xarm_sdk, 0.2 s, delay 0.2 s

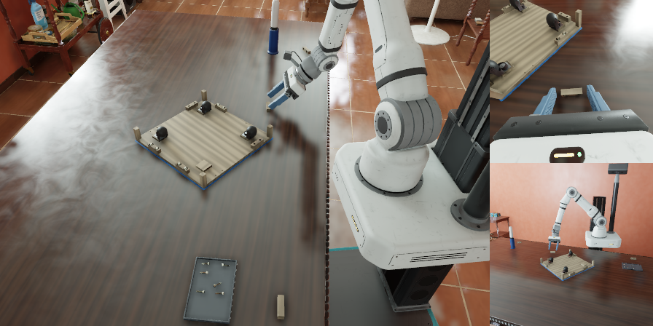R 280 -451 36, 70 -7 -71, -9 -100 1, 60. Base. Camera 486 645 776, -7 -73 -68, -99 10 0
arm.set_servo_cartesian([280.1, -451.0, 36.1, 179.5, -45.1, -4.8])
arm.set_gripper_position(463)
base.move(0.0, 0.0, 0.0)

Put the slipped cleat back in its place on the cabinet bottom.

arm.set_servo_cartesian([280.3, -450.9, 17.5, 179.5, -45.1, -4.8])
